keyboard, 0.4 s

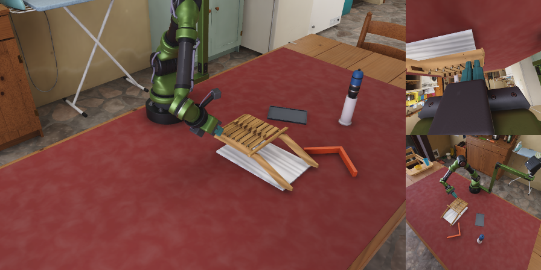R 51 671 971, 48 71 51, -72 -1 69, 6. Camera 771, 0 58 82, 100 -1 0

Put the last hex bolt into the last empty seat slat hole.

> d1 f2 w2 x6
